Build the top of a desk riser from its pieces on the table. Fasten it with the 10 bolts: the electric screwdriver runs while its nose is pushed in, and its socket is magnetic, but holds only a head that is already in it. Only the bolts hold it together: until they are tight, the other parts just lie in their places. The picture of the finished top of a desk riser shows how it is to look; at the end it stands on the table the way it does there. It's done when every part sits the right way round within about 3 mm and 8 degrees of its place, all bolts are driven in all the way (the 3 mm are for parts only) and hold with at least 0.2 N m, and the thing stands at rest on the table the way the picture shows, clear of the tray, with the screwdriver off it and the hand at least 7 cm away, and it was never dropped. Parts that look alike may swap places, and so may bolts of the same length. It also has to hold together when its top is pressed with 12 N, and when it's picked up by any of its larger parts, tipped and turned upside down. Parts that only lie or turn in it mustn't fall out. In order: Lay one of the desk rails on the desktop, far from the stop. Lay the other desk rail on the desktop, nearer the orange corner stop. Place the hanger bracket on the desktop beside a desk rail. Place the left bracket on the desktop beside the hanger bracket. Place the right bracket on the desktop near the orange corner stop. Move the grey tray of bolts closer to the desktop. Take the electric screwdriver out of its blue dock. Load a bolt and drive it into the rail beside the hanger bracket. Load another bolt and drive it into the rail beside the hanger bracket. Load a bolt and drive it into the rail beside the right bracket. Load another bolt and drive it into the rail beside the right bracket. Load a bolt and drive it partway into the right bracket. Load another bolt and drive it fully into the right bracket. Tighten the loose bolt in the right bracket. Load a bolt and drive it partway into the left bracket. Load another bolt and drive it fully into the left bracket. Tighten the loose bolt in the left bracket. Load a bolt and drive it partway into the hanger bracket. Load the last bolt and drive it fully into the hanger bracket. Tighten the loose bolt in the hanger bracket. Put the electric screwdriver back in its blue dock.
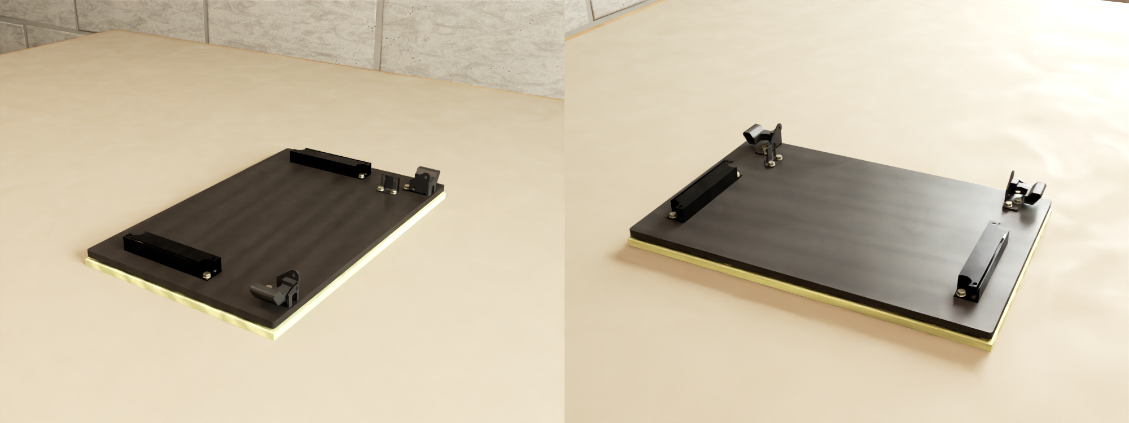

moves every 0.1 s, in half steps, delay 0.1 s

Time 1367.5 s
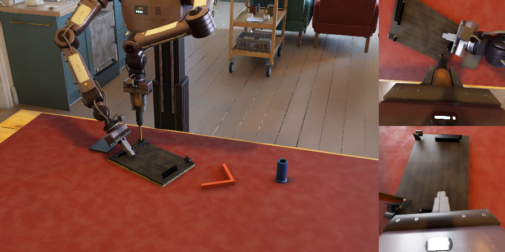C528 R438748656558576470454500411000e367642722 L445705676499600498405500530034e510606656

hold
hold
hold
hold
hold
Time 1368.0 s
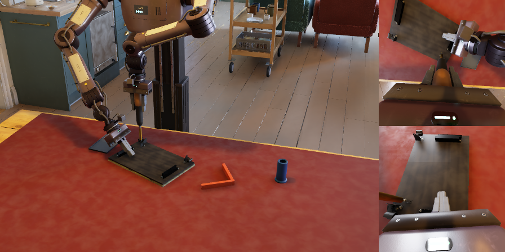C528 R438748656558576470454500411000e367642722 L445705676499600498405500530034e510606656

hold
hold
hold
hold
hold
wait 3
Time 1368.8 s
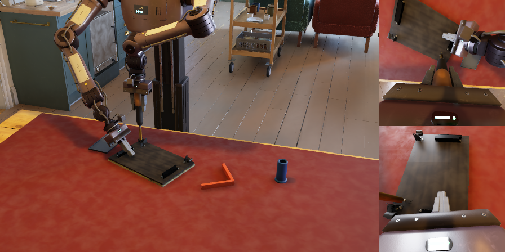C528 R438748656558576470454500411000e367642722 L445705676499600498405500530034e510606656

hold
hold
hold
hold
hold
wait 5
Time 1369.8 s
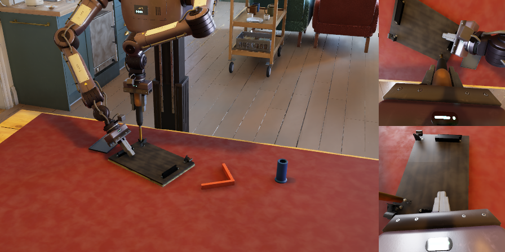C528 R438748656558576470454500411000e367642722 L445705676499600498405500530034e510606656

hold
hold
hold
hold
hold
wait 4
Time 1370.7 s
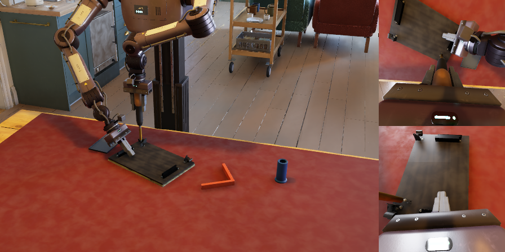C528 R438748656558576470454500411000e367642722 L445705676499600498405500530034e510606656

hold
hold
hold
hold
hold
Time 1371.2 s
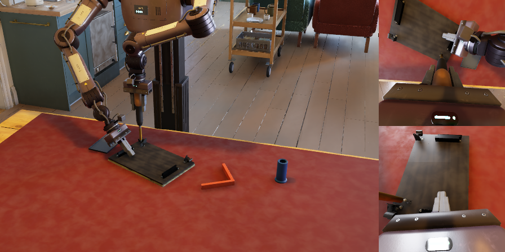C528 R438748656558576470454500411000e367642722 L445705676499600498405500530034e510606656

hold
hold
hold
hold
hold
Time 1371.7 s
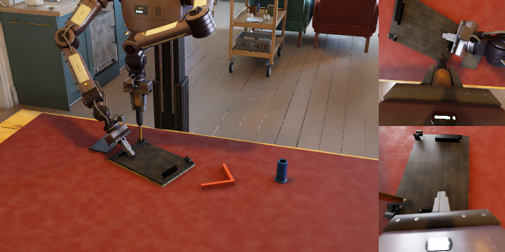C528 R438748656558576470454500411000e367642722 L445705676499600498405500530034e510606656

hold
hold
hold
hold
hold
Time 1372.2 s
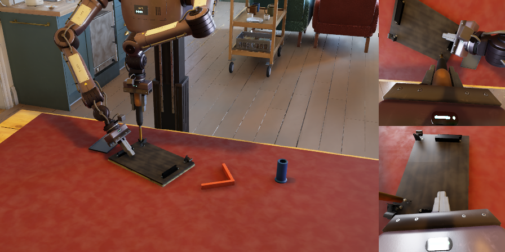C528 R438748656558576470454500411000e367642722 L445705676499600498405500530034e510606656

hold
hold
hold
hold
hold
hold
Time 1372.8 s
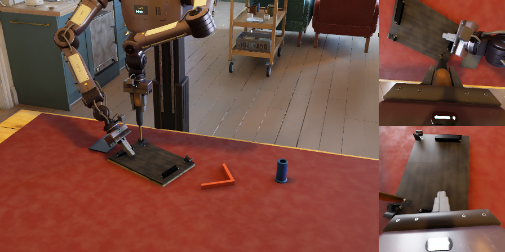C528 R438748656558576470454500411000e367642722 L445705676499600498405500530034e510606656

hold
hold
hold
hold
hold
hold
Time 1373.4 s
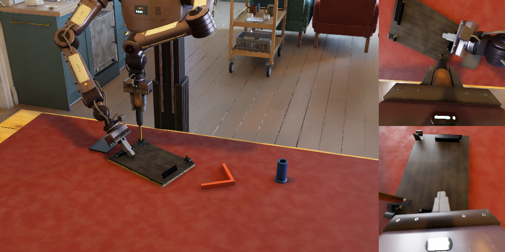C528 R438748656558576470454500411000e367642722 L445705676499600498405500530034e510606656

L502500501
L504504500
L504512500
L504518500
L502520501
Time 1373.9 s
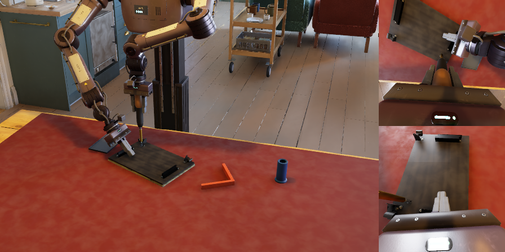C528 R438748656558576470454500411000e367642722 L446707676499600498405500530034e510607656

L502518501e491504500
Re509502493 L502514501
L502506501
L502502501
L502502501
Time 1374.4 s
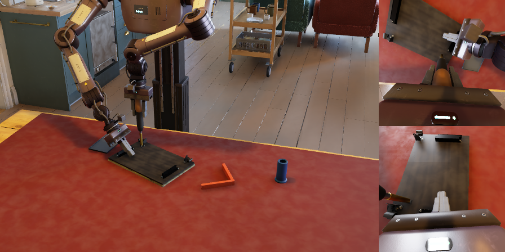C528 R438748656558576470454500411000e367642722 L446711676499600498405500530034e509608657

L500500500
hold
L501498503
hold
L502500501
L502500501
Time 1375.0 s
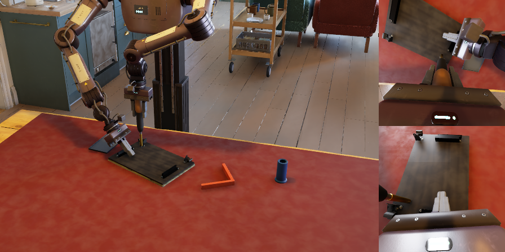C528 R438748656558576470454500411000e367642722 L446712676499600498405500530034e509609657

L502500501
hold
L502500501
hold
hold
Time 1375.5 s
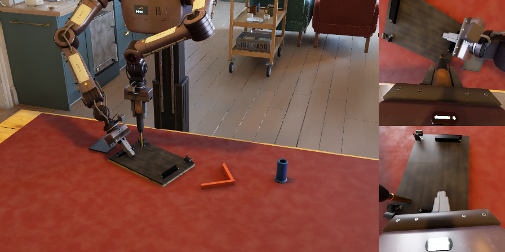C528 R438748656558576470454500411000e367642722 L446713676499600498405500530034e509609657

L500498500
hold
hold
hold
hold
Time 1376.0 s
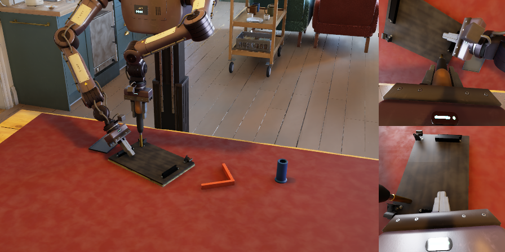C528 R438748656558576470454500411000e367642722 L446713676499600498405500530034e508610657

hold
hold
hold
hold
hold
hold
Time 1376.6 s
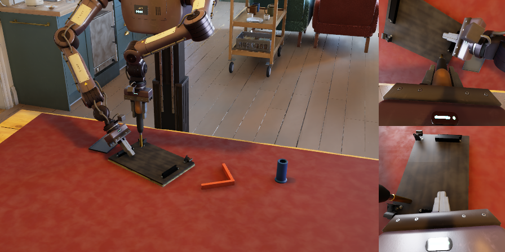C528 R438748656558576470454500411000e367642722 L446713676499600498405500530034e508610657

hold
hold
hold
hold
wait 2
L502500501
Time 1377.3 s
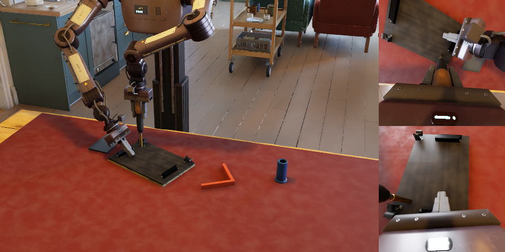C528 R438748656558576470454500411000e367642722 L446713676499600498405500530034e508610657

hold
L502502501
L502504501
L502506501
L502506501
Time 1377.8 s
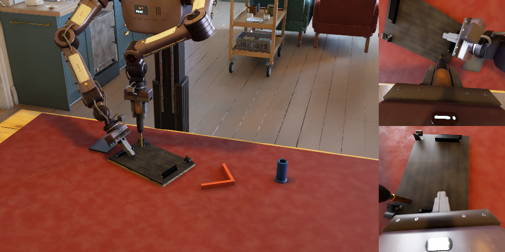C528 R438748656558576470454499411000e367642722 L446713676499600498405500530034e508610657

L502506501
hold
L504506502
hold
hold
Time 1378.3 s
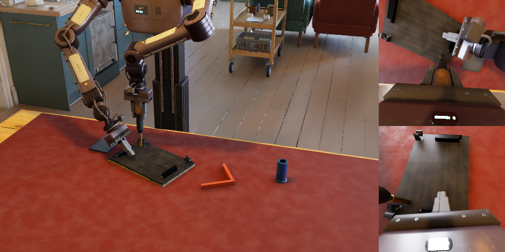C528 R438748656558576470454499411000e367642722 L445714676499600498405499530034e508610657

L503506499
hold
hold
hold
L502506501
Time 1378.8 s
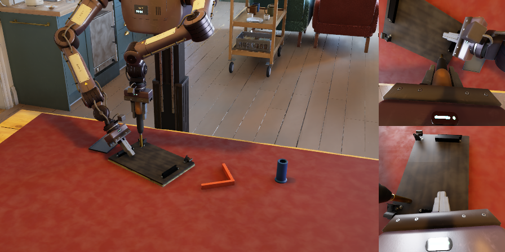C528 R438748656558576470454499411000e367642722 L446714676499600498405500530034e508610657

hold
L503508497
hold
L503506499498500499500
hold
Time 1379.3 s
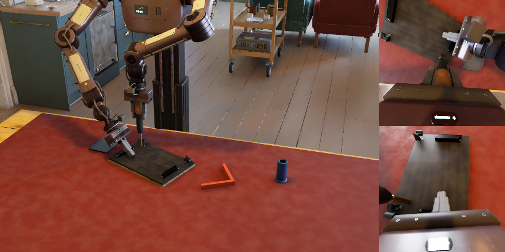C528 R438748656558576470454499411000e367642722 L445714676499600499405499530034e508610657

L503508497
hold
hold
L505510498
hold
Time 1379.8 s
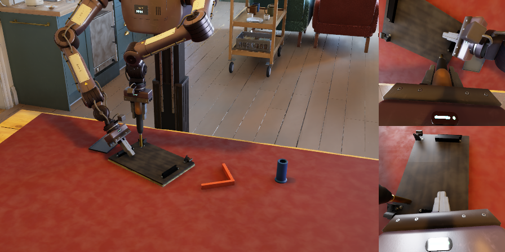C528 R438748656558576470454499411000e367642722 L445714676499600499405500530034e508610657

hold
hold
L503514497
L503512497
hold
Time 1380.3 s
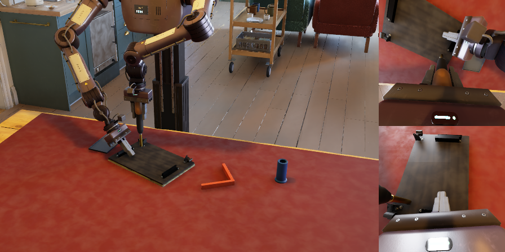C528 R438748656558576470454499411000e367642722 L445714676500600499405500530034e508610657

L504514500
hold
hold
hold
hold
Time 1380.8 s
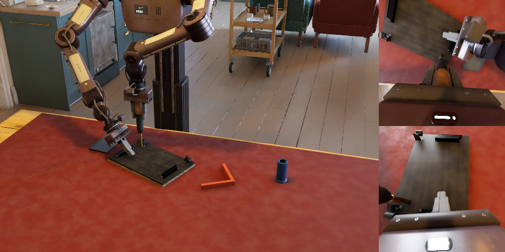C528 R438748656558576470454499411000e367642722 L445714676500600499405500530034e508610657

hold
hold
hold
hold
hold
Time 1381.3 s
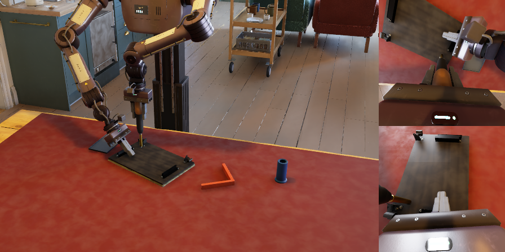C528 R438748656558576470454499411000e367642722 L445714676500600499405500530034e508610657

hold
hold
L504516500
L505514498
hold
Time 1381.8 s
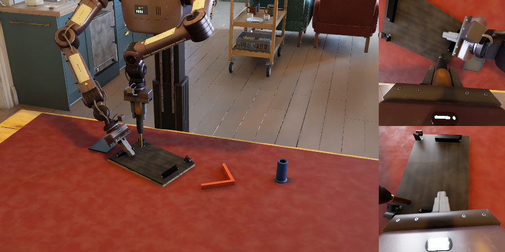C528 R438748656558576470454499411000e367642721 L445714676500600499405500530034e508610657

hold
hold
L505516498
L503514497
hold
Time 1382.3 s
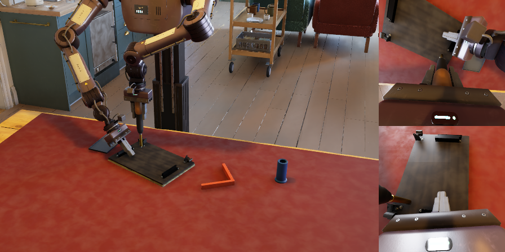C528 R438748656558576470454499411000e367642722 L445714676500600499405500530034e508610657

hold
hold
hold
hold
hold
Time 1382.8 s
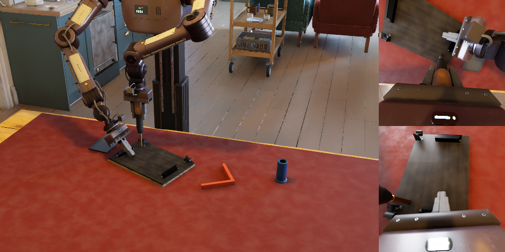C528 R438748656558576470454499411000e367642722 L445714676499600499405500530034e508610657

hold
hold
hold
hold
hold
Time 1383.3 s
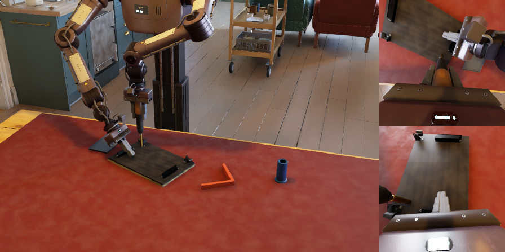C528 R438748656558576470454499411000e367642722 L445714676499600499405500530034e508610657

hold
hold
hold
hold
hold
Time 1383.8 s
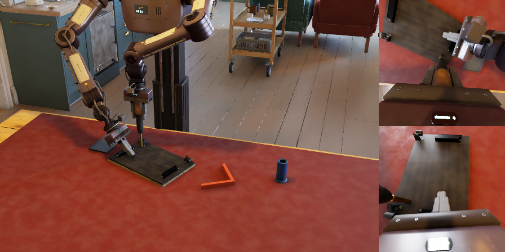C528 R438748656558576470454499411000e367642722 L445714676500600499405500530034e508610657

hold
hold
hold
hold
hold
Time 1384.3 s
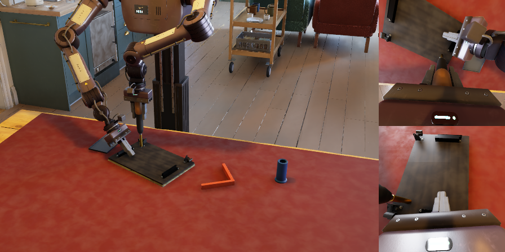C528 R438748656558576470454499411000e367642722 L445714676500600499405500530034e508610657

hold
hold
hold
hold
L504514500
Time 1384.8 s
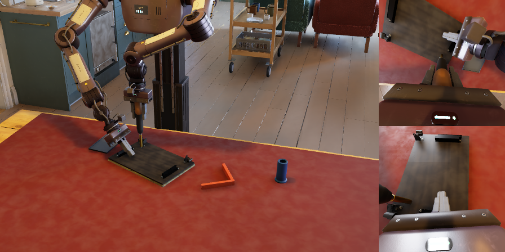C528 R438748656558576470454499411000e367642722 L445714676500600499405500530034e508610657

hold
hold
hold
hold
hold
